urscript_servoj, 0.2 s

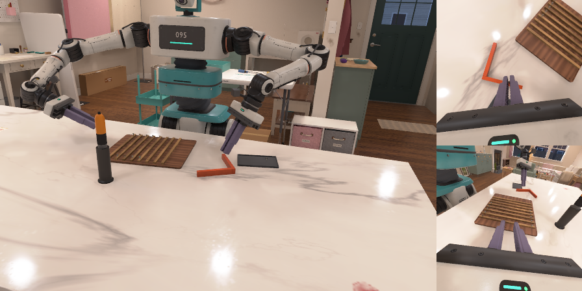R joints 70 54 -95 63 -27 83 -114, 450 -230 97, -22 87 -44, 97 24 0, 25. L joints 49 80 -69 117 -93 51 -2, 415 285 58, 25 -38 -89, -58 -79 18, 6. Torso joints 340. Base. Camera 1454 561 495, -89 -26 -37, -30 95 4
servoj([1.2156, 0.9501, -1.6525, 1.1061, -0.4679, 1.4492, -1.9835]) # right
rq_move(206) # right
servoj([0.8597, 1.4008, -1.1961, 2.0430, -1.6293, 0.8960, -0.0276]) # left
rq_move(243) # left
set_torso([0.340])
set_base([0.000, 0.000, 0.0000])

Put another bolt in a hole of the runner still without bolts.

servoj([0.8413, 1.3311, -1.2142, 2.0171, -1.5711, 0.7394, -0.1857]) # left
rq_move(254) # left
